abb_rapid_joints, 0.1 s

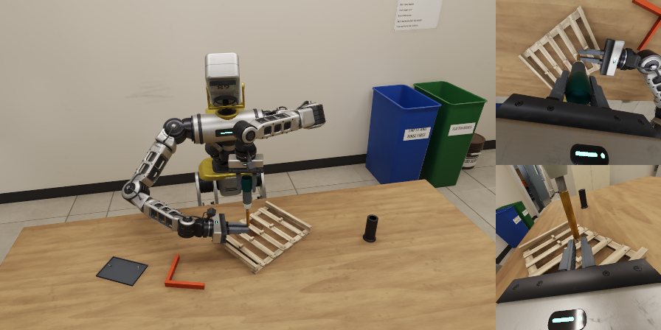R joints 46 38 -64 91 -45 45 -85, 446 5 89, 0 98 -18, 100 0 0, 11. L joints 116 14 -97 81 -64 93 56, 446 17 261, 0 -1 -100, -18 -98 1, 37. Torso joints 327. Base. Camera 1445 -112 931, -86 12 -50, 15 99 -4
T_ROB_R: MoveAbsJ [45.7,38.2,-63.6,90.6,-44.7,44.5,-84.6], vmax, fine, tool0;
T_ROB_R: g_MoveTo 11.3;
T_ROB_L: MoveAbsJ [115.8,14.0,-97.5,81.5,-64.5,92.9,56.2], vmax, fine, tool0;
T_ROB_L: g_MoveTo 36.8;
Set_torso [327.5];
Set_base [0.0,0.0,0.0];

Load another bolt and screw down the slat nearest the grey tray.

T_ROB_R: MoveAbsJ [45.2,39.9,-62.6,91.1,-43.9,45.9,-85.3], vmax, fine, tool0;
T_ROB_L: MoveAbsJ [116.2,15.1,-97.3,81.5,-64.4,93.6,55.4], vmax, fine, tool0;
T_ROB_L: g_MoveTo 27.2;
Set_base [-0.1,0.0,0.0];
